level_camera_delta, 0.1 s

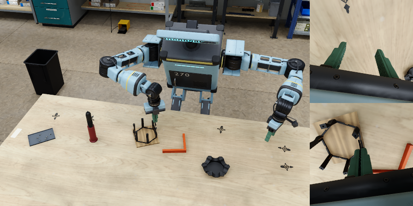R -33 1223 1335, 0 100 0, 97 0 24, 2. L 591 1255 1219, -16 99 -5, -66 -14 -74, 63. Base. Camera 2098, -2 64 77, 100 3 0

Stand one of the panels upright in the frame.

R500500500500500500499 L547512490505476492500
